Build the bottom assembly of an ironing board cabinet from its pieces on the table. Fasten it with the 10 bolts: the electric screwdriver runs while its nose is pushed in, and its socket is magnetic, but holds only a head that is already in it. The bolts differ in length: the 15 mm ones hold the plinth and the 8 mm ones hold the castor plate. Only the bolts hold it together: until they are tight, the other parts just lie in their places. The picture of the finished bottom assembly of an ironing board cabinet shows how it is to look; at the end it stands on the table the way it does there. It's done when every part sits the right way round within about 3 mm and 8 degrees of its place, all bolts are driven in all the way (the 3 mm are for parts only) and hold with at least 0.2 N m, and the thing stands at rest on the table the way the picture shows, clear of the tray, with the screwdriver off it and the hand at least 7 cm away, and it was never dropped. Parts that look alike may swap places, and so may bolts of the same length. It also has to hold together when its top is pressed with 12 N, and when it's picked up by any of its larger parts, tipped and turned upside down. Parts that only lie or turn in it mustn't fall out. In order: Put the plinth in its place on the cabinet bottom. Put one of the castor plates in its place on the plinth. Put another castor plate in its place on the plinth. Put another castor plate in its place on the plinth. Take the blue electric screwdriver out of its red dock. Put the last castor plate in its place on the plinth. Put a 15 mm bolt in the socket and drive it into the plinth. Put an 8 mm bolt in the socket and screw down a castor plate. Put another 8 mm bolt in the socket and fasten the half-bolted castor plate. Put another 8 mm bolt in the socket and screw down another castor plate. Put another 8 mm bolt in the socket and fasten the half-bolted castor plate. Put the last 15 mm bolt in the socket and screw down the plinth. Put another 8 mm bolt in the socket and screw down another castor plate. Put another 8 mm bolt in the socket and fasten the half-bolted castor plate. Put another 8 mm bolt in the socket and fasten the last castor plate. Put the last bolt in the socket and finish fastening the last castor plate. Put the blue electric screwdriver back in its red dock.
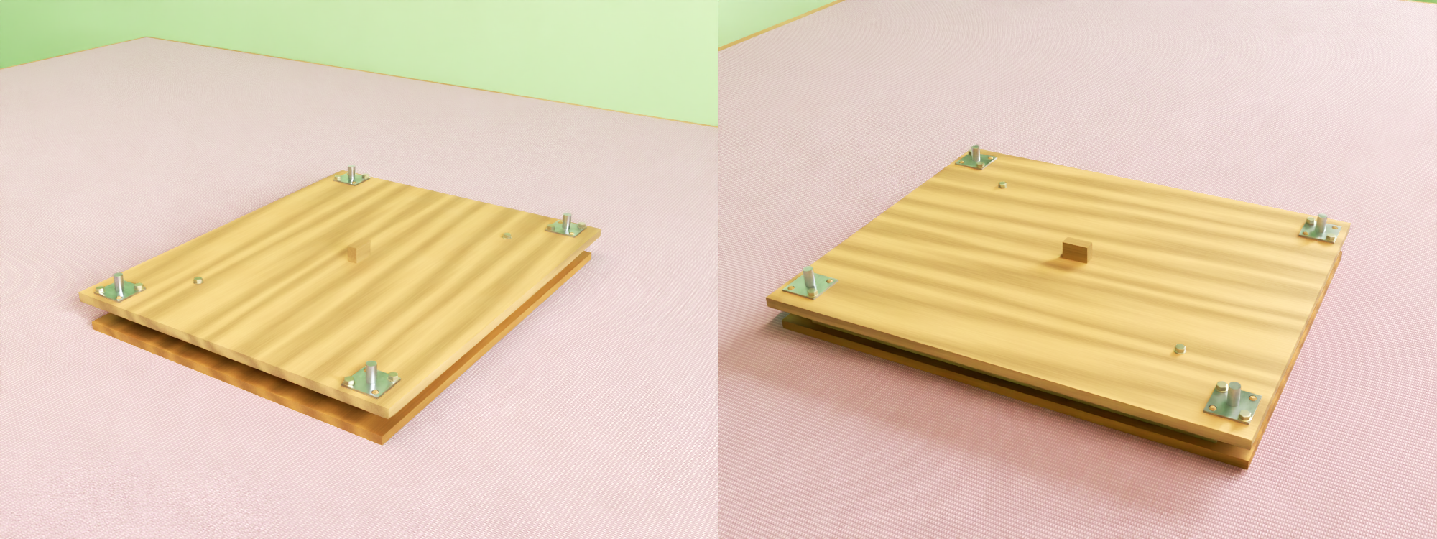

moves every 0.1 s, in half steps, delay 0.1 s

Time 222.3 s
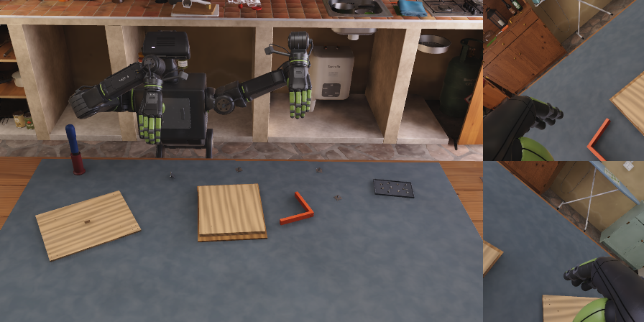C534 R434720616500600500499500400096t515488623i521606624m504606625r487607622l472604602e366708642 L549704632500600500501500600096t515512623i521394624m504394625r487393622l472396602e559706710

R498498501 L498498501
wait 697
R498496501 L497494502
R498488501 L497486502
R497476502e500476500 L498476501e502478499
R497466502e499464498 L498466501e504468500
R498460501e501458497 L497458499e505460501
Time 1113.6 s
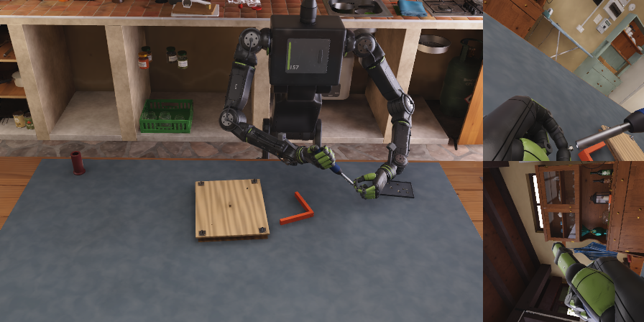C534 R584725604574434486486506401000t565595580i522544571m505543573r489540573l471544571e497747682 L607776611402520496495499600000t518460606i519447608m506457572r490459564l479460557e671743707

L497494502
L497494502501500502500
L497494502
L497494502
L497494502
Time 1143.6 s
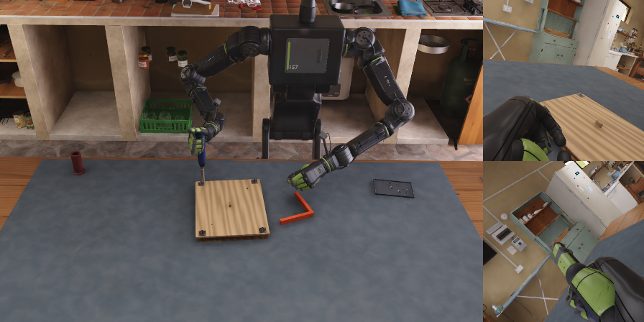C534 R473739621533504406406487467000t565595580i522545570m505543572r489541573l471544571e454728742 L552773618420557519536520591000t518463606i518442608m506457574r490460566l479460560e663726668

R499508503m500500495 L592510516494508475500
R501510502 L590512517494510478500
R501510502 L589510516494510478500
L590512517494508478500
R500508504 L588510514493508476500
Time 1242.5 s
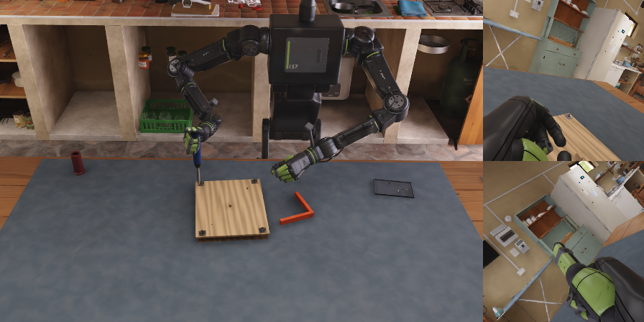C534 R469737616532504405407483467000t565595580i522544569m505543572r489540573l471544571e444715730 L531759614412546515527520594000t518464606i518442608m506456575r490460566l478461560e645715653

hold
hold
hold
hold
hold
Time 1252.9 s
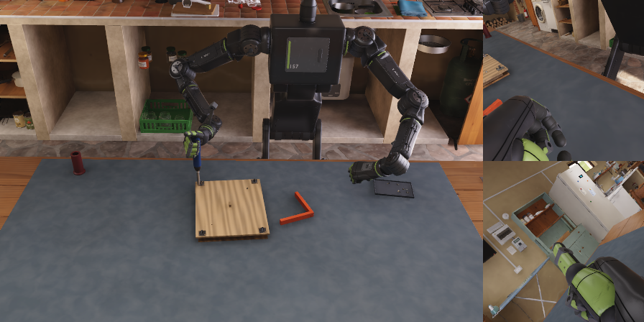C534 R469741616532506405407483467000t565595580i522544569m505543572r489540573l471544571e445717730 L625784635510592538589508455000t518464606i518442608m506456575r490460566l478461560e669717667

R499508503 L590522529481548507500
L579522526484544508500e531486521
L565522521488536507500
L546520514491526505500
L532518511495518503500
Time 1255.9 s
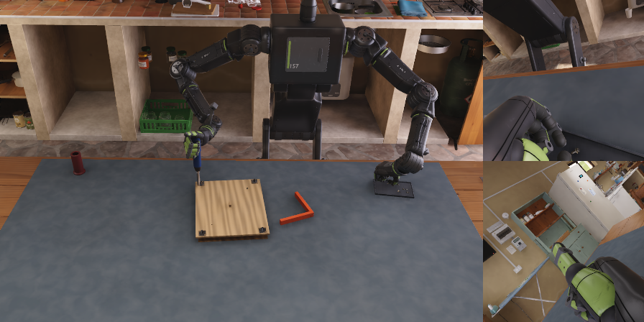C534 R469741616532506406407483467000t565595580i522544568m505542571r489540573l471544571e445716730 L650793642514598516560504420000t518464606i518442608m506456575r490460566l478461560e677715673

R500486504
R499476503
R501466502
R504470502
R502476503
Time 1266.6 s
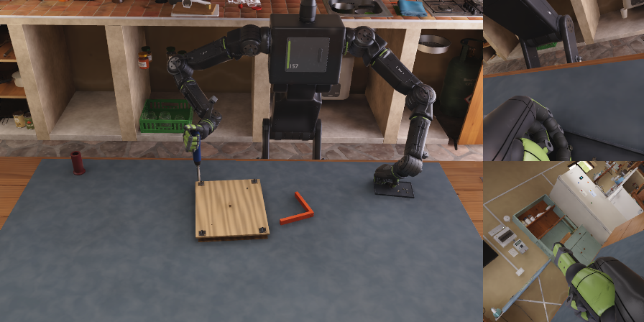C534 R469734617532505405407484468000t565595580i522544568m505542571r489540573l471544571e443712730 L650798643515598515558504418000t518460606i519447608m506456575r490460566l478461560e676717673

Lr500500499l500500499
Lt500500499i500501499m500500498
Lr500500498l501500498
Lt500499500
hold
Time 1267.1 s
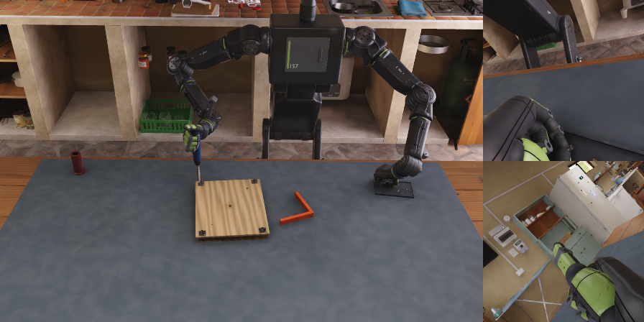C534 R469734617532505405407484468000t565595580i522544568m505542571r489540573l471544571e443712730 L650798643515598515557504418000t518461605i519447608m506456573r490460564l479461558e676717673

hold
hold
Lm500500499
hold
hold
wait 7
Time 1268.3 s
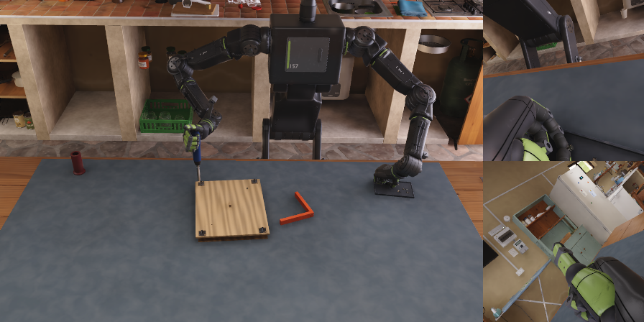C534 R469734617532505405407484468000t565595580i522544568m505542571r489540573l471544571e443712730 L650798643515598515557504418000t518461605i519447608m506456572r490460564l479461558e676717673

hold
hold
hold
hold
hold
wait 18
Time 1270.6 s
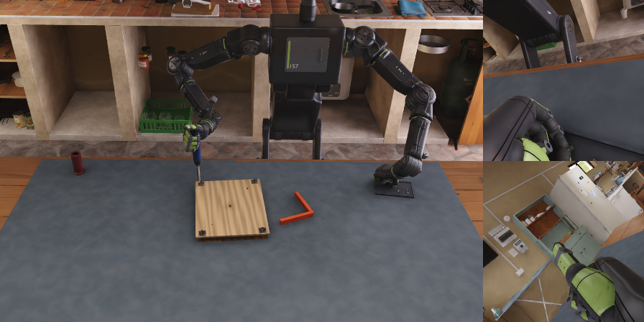C534 R469734617532505405407484468000t565595580i522544568m505542571r489540573l471544571e443712730 L650798643515598515557504418000t518461605i519447608m506456572r490460564l479461558e676717673

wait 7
L501498502
L501496502t500499500i500501500
L501494502t500502500i500498500
Li499495500m500500501r500500501l500500501
Lt500502500m500500502
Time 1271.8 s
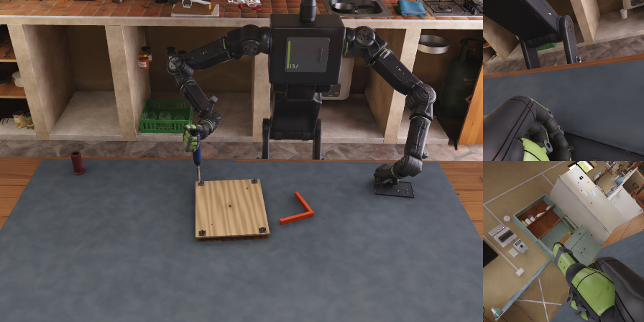C534 R469734617532505405407484468000t565595580i522544568m505542571r489540573l471544571e443712730 L650797643515598515557504418000t518462606i519446608m506456572r490460564l479461558e676717674

Lr500500502l500500501
L504500502500498500500l500500501
L504502502t500501501
L504502502500498500500
L502502503
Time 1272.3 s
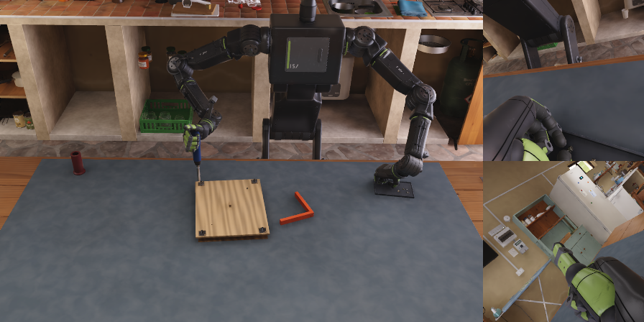C534 R469734617532505405407484468000t565595580i522544568m505542571r489540573l471544571e443712730 L651797643515598516558504419000t518463606i518443608m506456574r490460566l479461559e676717674

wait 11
Lt499501501
hold
hold
hold
hold
hold
hold
Lt500502501
hold
hold
hold
L501502502
hold
hold
Lt500502502
hold
hold
Lt500497501i501505500
Lt500496500
Li501505500m500500501
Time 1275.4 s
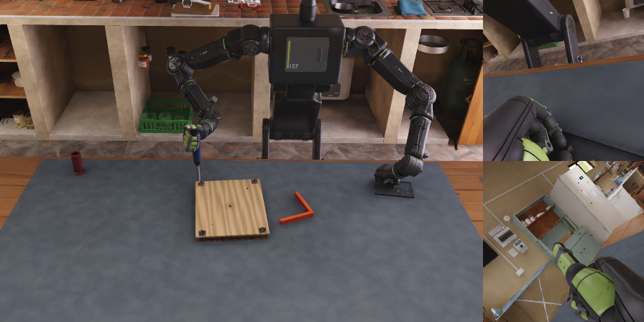C534 R469734617532505405407484468000t565595580i522544568m505542571r489540573l471544571e443712730 L651797643515598516559504419000t518462606i519445608m506456574r490460566l479461559e676717674

Lt500497500i500503500
Lt500501500i500501499
L500502504m500500499r500500499l500500499
Lm500500498
Li500501500r500500498
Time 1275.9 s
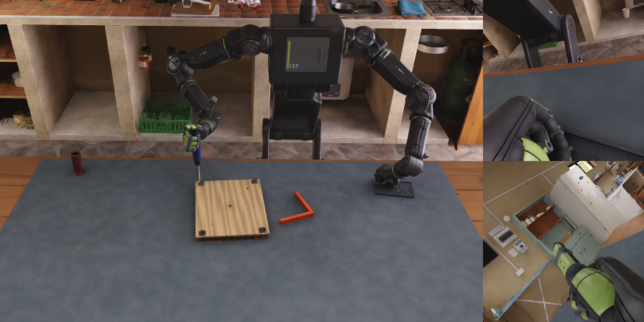C534 R469734617532505405407484468000t565595580i522544568m505542571r489540573l471544571e443712730 L651798643515598516559504419000t518461606i519447608m507456574r490460566l479461559e676717674

Lt500499500
Ll500500499
hold
hold
Lm500500499
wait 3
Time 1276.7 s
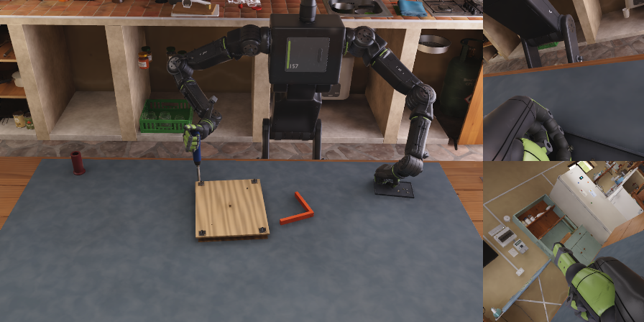C534 R469734617532505405407484468000t565595580i522544568m505542571r489540573l471544571e443712730 L651798643515598516559504419000t518461606i519448608m507456572r490460564l478461558e676717674

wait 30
L502498503t500499500
L502496503t500502500i500498500
Lt500503500i499495500
L501496502500498500500t500502500m500500501r500500501l500500501
L501496502500494500500m500500502r500500502
L503498501500492500500l500500501
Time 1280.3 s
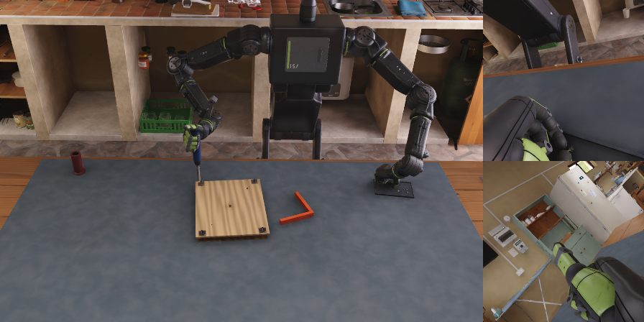C534 R469734617532505405407484468000t565595580i522544568m505542571r489540573l471544571e443712730 L651797643515598516559504419000t518463606i518444608m507456572r490460564l478461558e676717674

L505500501500490500500
L505502501500490500500l501500501
hold
L501502502
hold
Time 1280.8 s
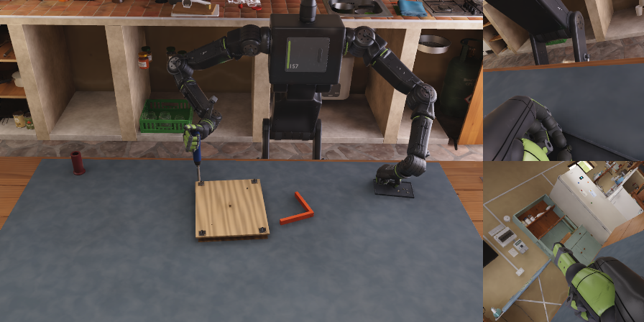C534 R469734617532505405407484468000t565595580i522544568m505542571r489540573l471544571e443712730 L652797643514598517565504424000t518463606i518443608m507456574r490460566l479461559e677717675

Lt499500501
hold
Lt499501501
hold
hold
Lt499501501
hold
hold
hold
Lt499501502
hold
Lt499502502
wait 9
Lt498503501
hold
hold
hold
Lt500497501i501505500
Lt500496501
Lt500496500i500505499
L499502503t500497500
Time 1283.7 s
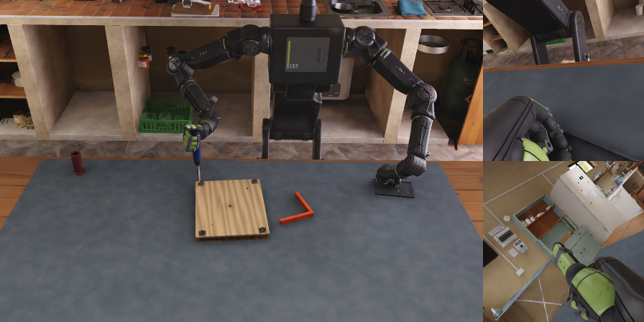C534 R469734617532505405407484468000t565595580i522544568m505542571r489540573l471544571e443712730 L652797643514598517565504424000t517461606i519447608m507456574r490460566l479461559e677717675

Lt500501500i500501500
Lr500500499l500500499
Li500501499m500500499
Li500501499r500500498l500500499
Ll500500499
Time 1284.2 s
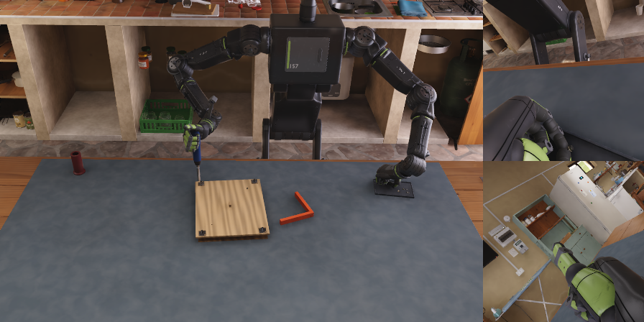C534 R469734617532505405407484468000t565595580i522544568m505542571r489540573l471544571e443712730 L651798643514598517565504424000t518461606i519448608m507456573r491460565l479461559e677717675

hold
Lm500500499
hold
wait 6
Lt500499500
hold
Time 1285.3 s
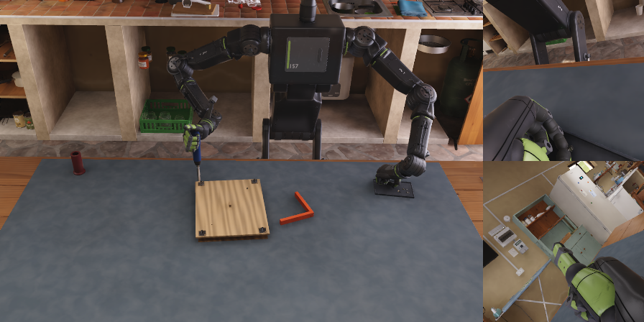C534 R469734617532505405407484468000t565595580i522544568m505542571r489540573l471544571e443712730 L651798643514598517565504424000t518461606i519448608m507456572r491460564l479461558e677717675

hold
hold
hold
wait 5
Li500501500
hold
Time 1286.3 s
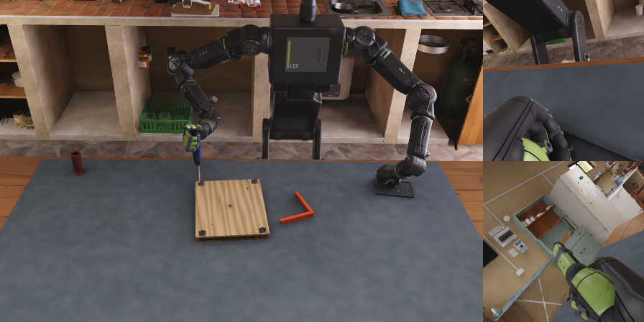C534 R469734617532505405407484468000t565595580i522544568m505542571r489540573l471544571e443712730 L651798643514598517565504424000t518461606i519448608m507456572r491460564l479461558e677717675

hold
hold
hold
hold
hold
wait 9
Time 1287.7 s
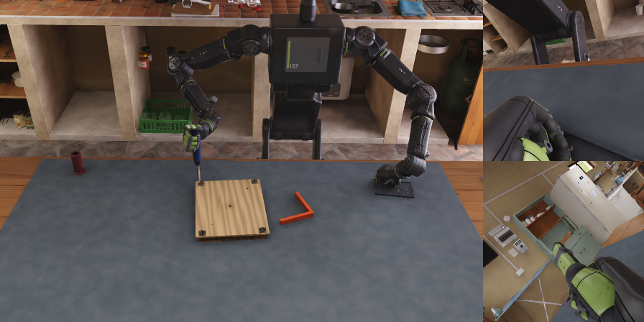C534 R469734617532505405407484468000t565595580i522544568m505542571r489540573l471544571e443712730 L651798643514598517565504424000t518461606i519448608m507456572r491460564l479461558e677717675

hold
L501500502
L501496502t500499500i500501500
Lt500502500i500498500
L501496502t500503500i500497500
L501496502i499495500
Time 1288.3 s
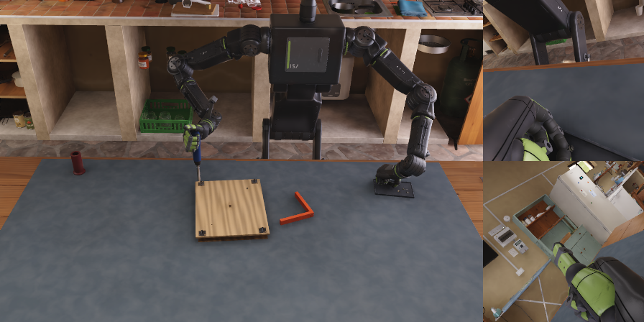C534 R469734617532505405407484468000t565595580i522544568m505542571r489540573l471544571e443712730 L651797643514598517565504424000t518462606i519447608m507456572r491460564l479461558e677717675

L501494502t500501500m500500501r500500501l500500501
L501492502m500500502r500500502
L500490500l500500501
L499486498l500500501
L499484498m499500501
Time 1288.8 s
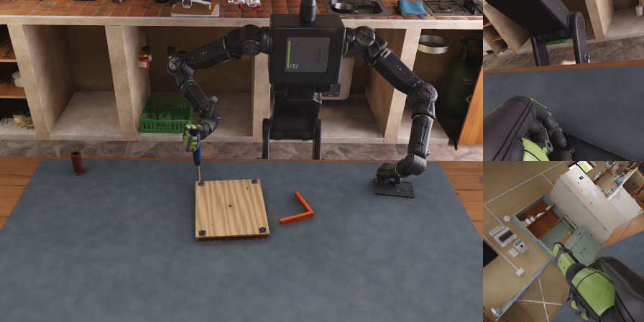C534 R469734617532505405407484468000t565595580i522544568m505542571r489540573l471544571e443712730 L651796643514598517565504424000t518463606i518443608m507456574r491460566l479461559e678716675

L499486498
L500490500
L500492500
hold
hold
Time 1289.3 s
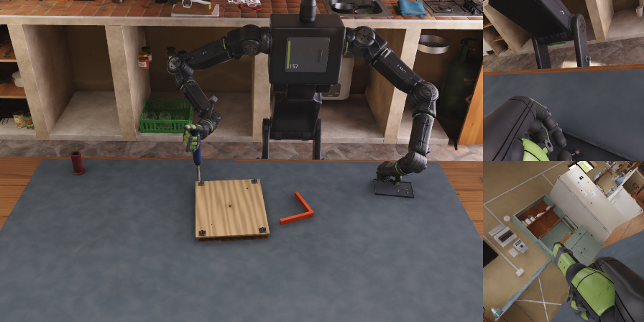C534 R469734617532505405407484468000t565595580i522544568m505542571r489540573l471544571e443712730 L651793642514598517565504424000t518463606i518442608m506456574r491460566l479461559e678715675

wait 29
L501496502
L501494502
L503492501498498501500
L503494501498496501500
L503498501500494500500
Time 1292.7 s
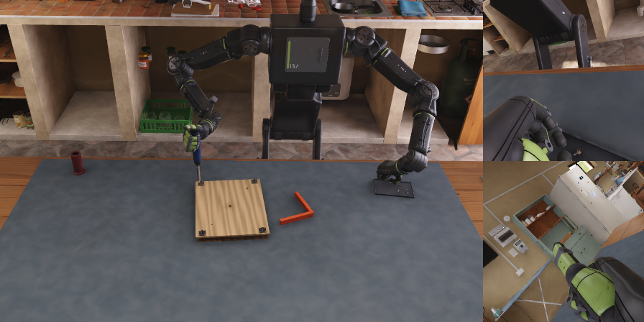C534 R469734617532505405407484468000t565595580i522544568m505542571r489540573l471544571e443712730 L651792642513598517565504424000t518463606i518442608m506456574r491460566l479461559e679715675

L503500501500494500500
L502502499500496500500
L500504500500496500500
L501504502
L501504502
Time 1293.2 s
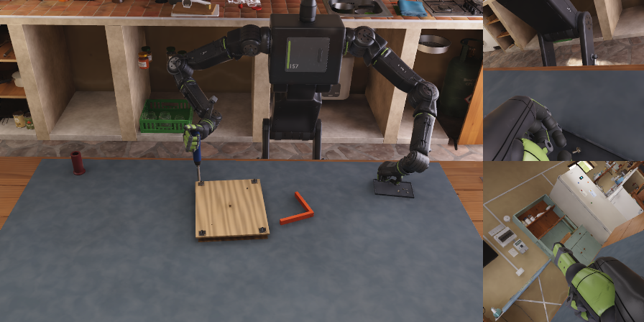C534 R469734617532505405407484468000t565595580i522544568m505542571r489540573l471544571e443712730 L651793641513598518569504428000t518463606i518442608m506456574r491460566l479461559e679715675

hold
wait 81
L502500503
L503502505
L504504507
L505508509
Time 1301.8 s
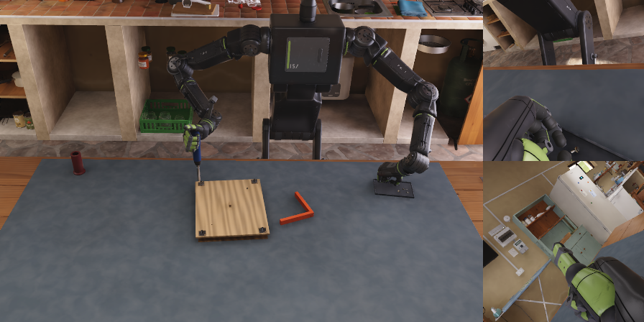C534 R469734617532505405407484468000t565595580i522544568m505542571r489540572l471544571e443712730 L651794642513598517569504428000t518463606i518442608m506456574r491460566l479461559e679716676

L504510510
L504510507
L502510503
L501508502
L501506502
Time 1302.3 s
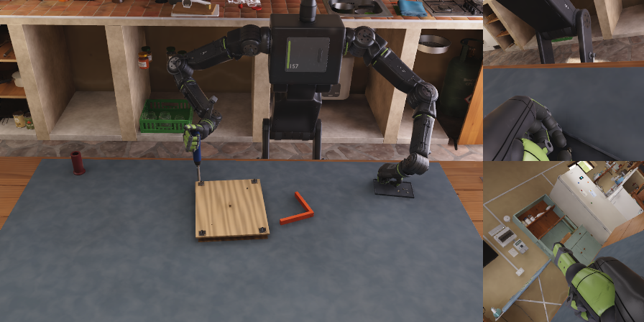C534 R469734617532505405407484468000t565595580i522544568m505542571r489540572l471544571e443712730 L652797643513598518569504428000t518463606i518442608m506456574r491460566l479461559e678717676

L501504502
hold
L499502503t500500501
hold
L499502503500498500500
Lt499501501
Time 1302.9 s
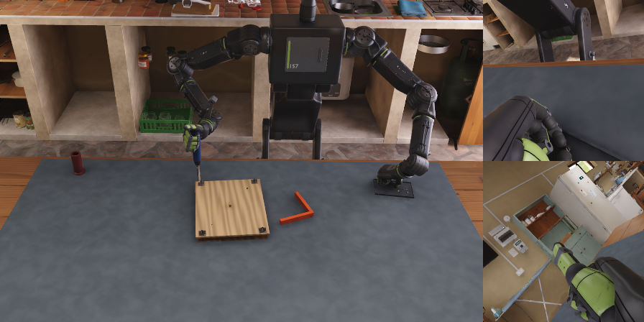C534 R469734617532505405407484468000t565595580i522544568m505542571r489540572l471544571e443712730 L652798643513598517569504428000t518463606i518443608m506456574r491460566l479461559e678717676

L499502503500500500500
hold
Lt499501502
hold
hold
Lt498501502
hold
hold
hold
hold
hold
Lt498502502
hold
hold
Lt498503501
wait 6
Lt498503502
hold
hold
L501502502t499497501i501505500
Lt500497501
Lt500496500i501505499
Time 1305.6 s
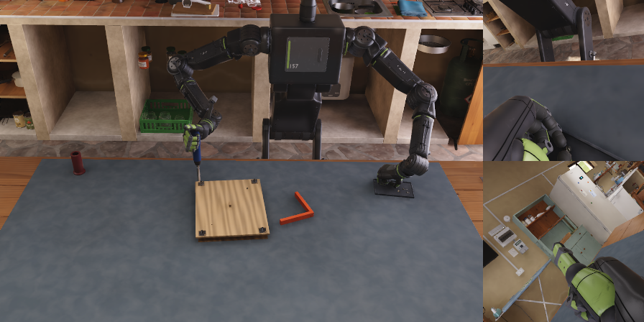C534 R469734617532505405407484468000t565595580i522544568m505542571r489540572l471544571e443712730 L652797643513598517569504428000t517462606i519445608m506456574r491460566l479461559e678717676

Lt500497500i500503499
Lt500497501
Lt500501500i500501499m500500499
Lr499500499l500500499
Lm500500498
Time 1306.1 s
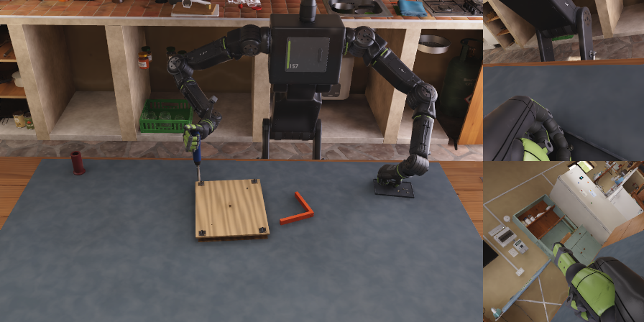C534 R469734617532505405407484468000t565595580i522544568m505542571r489540572l471544571e443712730 L652798643513598517569504428000t518460606i519447608m506456574r490460566l479461559e678717676

Li500502499r500499498
hold
Ll501500499
Li500501500
hold
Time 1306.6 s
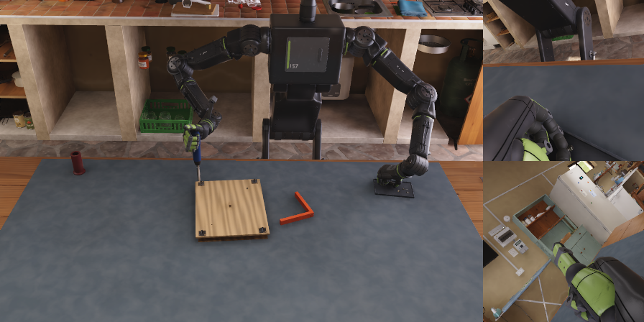C534 R469734617532505405407484468000t565595580i522544568m505542571r489540572l471544571e443712730 L652798643513598517569504428000t518461605i519448608m506456572r490459564l479461558e678717676

hold
hold
hold
hold
hold
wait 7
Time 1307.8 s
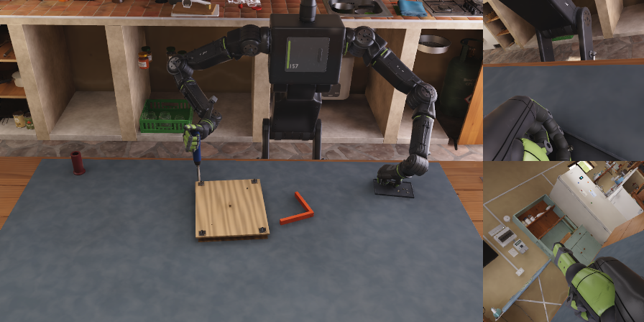C534 R469734617532505405407484468000t565595580i522544568m505542571r489540572l471544571e443712730 L652798643513598517569504428000t518461605i519448608m506456572r490459564l479461558e678717676

hold
hold
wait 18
L501498502
L501496502t500501500i500499500
L501496502t500503500i500497500
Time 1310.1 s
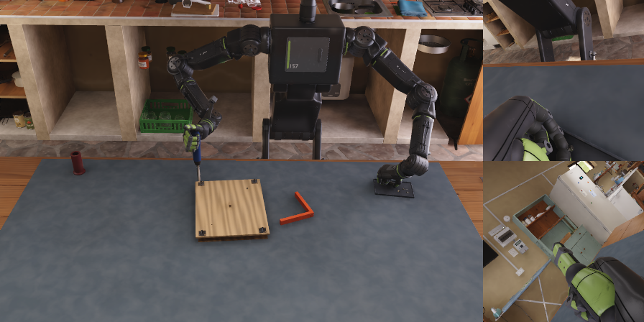C534 R469734617532505405407484468000t565595580i522544568m505542571r489540572l471544571e443712730 L652797643513598517569504428000t518461606i519448608m506456572r490459564l479461558e678717676

Lt500501500i499495500m500500501r500500501l500500501
Lm500500502r500500502e503492498
L502498503t500500501l500500501
L504500502i500499500l500500501
hold
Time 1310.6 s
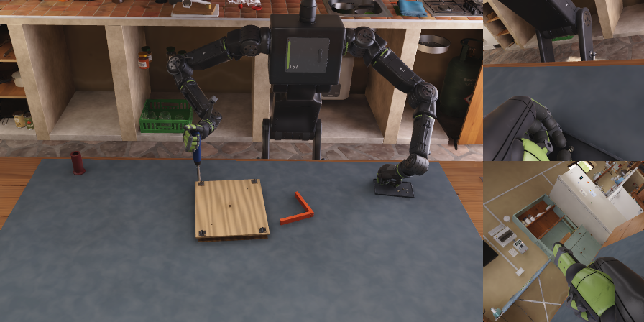C534 R469734617532505405407484468000t565595580i522544568m505542571r489540572l471544571e442712730 L652797643513598517569504428000t518463606i518443608m506456574r490459566l479461559e679716676

L502502503
Lt500501500r500501500
hold
hold
hold
hold
hold
Lt500501501
hold
hold
hold
hold
hold
hold
hold
hold
hold
hold
Lt500502502
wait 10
Lt500496500i500505500
hold
Lt500496500i501505500
Lt500497500
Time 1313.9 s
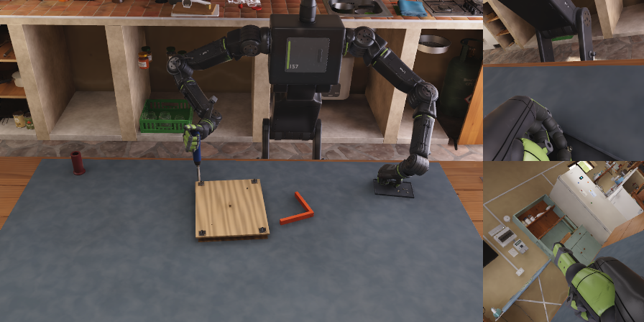C534 R469734617532505405407484468000t565595580i522544568m505542571r489540572l471544571e442712730 L653797643513598517569504428000t518461606i519446608m506456574r490460566l479461559e679716676

Lt500501500i500501499
Lm500500499l500500499
Lr500499499
Li500502500
Lm500500499r500500499
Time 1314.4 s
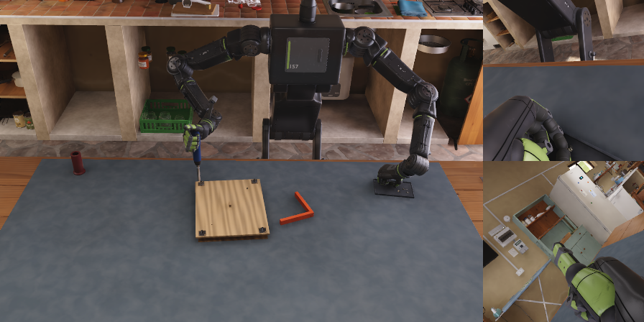C534 R469734617532505405407484468000t565595580i522544568m505542571r489540572l471544571e442712730 L653798643513598517569504428000t518461606i519447608m506456573r490460565l479461559e679716676

Ll500500499
Lt500499500
Li500501499
hold
hold
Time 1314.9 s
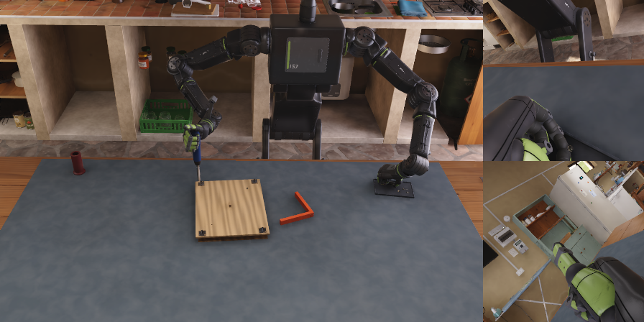C534 R469734617532505405407484468000t565595580i522544568m505542571r489540572l471544571e442712730 L652798643513598518569504428000t518461606i519448608m506456572r490460564l478461558e679716676

hold
hold
hold
hold
hold
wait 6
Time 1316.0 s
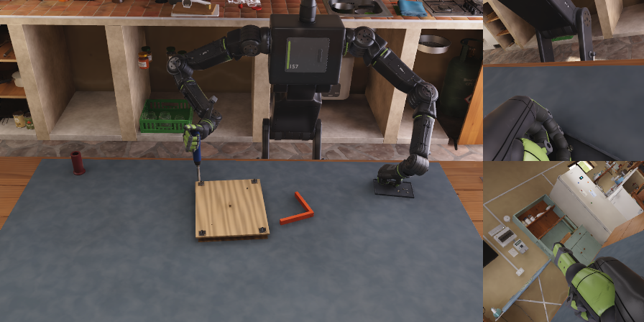C534 R469734617532505405407484468000t565595580i522544568m505542571r489540572l471544571e442712730 L652798643513598517569504428000t518461606i519447608m506456572r490460564l478461558e679716676

hold
hold
hold
hold
hold
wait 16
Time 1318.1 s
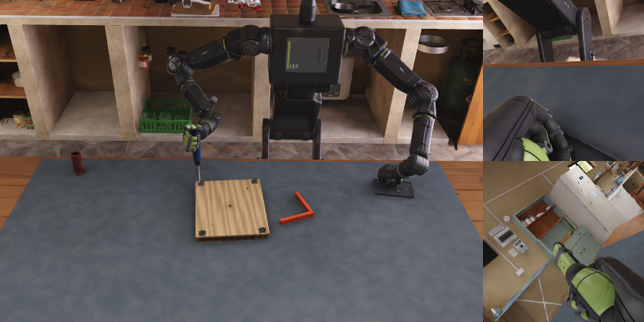C534 R469734617532505405407484468000t565595580i522544568m505542571r489540572l471544571e442712730 L652798643513598517569504428000t518461606i519447608m506456572r490460564l478461558e679716676

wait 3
Li500501500
L501496502t500501500i500499500
Lt500503500i500497500
L501496502t500502500i499495500m500500501l500500501
Lr500500501
L502498503m500500501
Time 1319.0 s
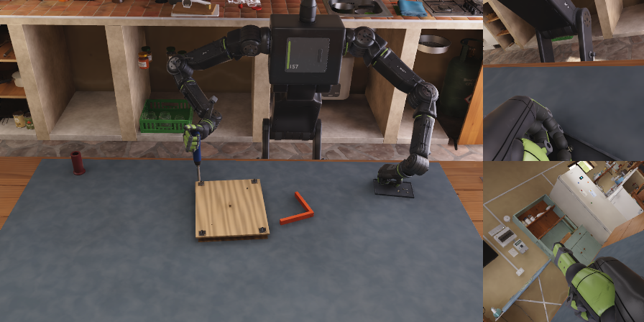C534 R469734617532505405407484468000t565595580i522544568m505542571r489540572l471544571e442712730 L653797643513598518569504428000t518463606i519444608m506456573r490460564l478461558e679716676

L504500502500498500500m500500501r500500501l501500501
L504502502
L501502502
L501502502
hold
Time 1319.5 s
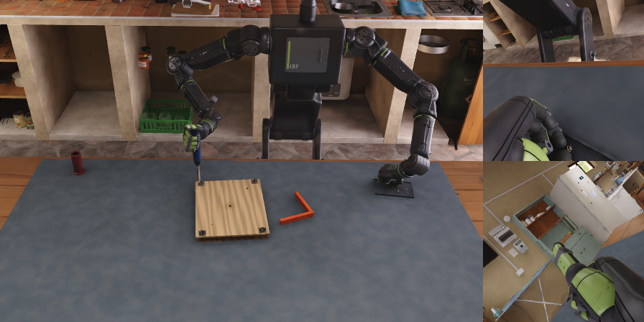C534 R469734617532505405407484468000t565595580i522544568m505542571r489540572l471544571e442712730 L653797644512598518570504429000t518463606i518443608m506456574r490460566l479461559e679716676

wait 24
Lt500496500i501505500
hold
Li501505500
L502496503t500497501i500503500
Lt500501500i500501499
L501504502m500500499r500500499l500500499
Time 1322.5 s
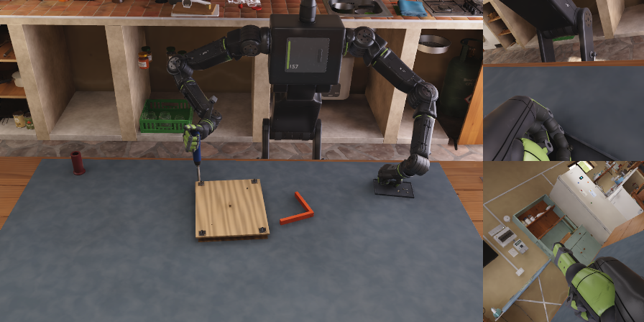C534 R469734617532505405407484468000t565595580i522544568m505542571r489540572l471544571e442712730 L653797644513598518570504429000t517460607i519447609m506456574r490460566l479461559e679716676

Lt500499499i500502499
L501502502m500500499
Lm500500499
Lr500500499
Ll500500499
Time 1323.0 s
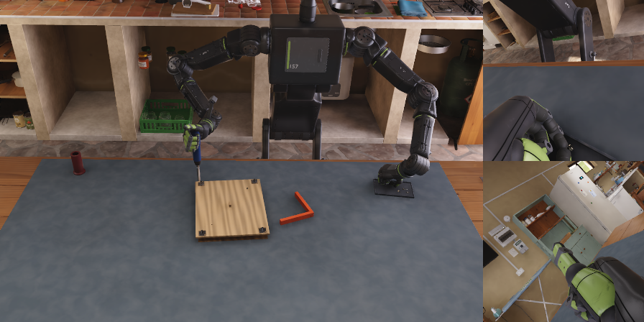C534 R469734617532505405407484468000t565595580i522544568m505542571r489540572l471544571e442712730 L653798644513598518570504429000t518460606i519447608m506456572r491460565l479461558e679716676

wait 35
Lt499499500
L501500502t500499500i500501500
L501498502t500501500i500499500
Lt500504500i500496500
L501496502
